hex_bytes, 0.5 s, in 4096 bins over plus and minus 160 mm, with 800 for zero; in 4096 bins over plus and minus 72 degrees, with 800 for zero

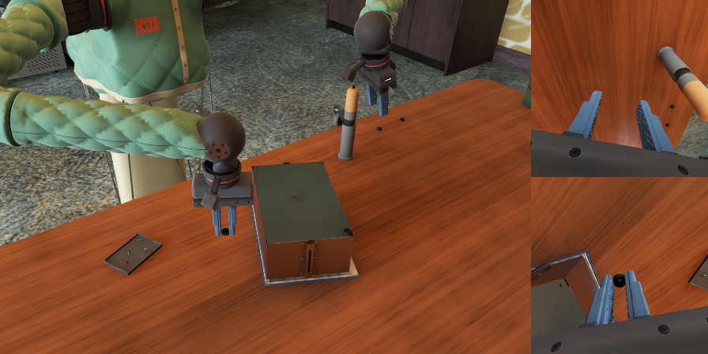R -79 631 739, -1 100 2, -100 0 -7, 15. L 290 556 1134, 21 97 14, -33 -7 94, 44. Camera 791, 0 57 82, 100 0 0

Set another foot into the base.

7D03D67917F67FB7FFE2B4F2C979E482387C881986
